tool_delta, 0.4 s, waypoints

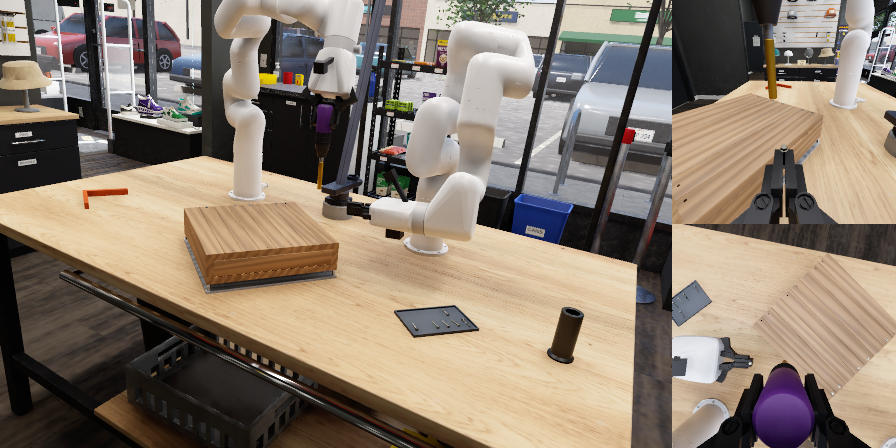R -11 159 1172, -12 93 -35, -94 0 34, 36. L 85 372 1140, -89 8 44, 44 0 90, 2. Camera 522, 3 34 94, 100 -9 0

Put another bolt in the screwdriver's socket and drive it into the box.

R495438491506502488464 L500500500500500500499
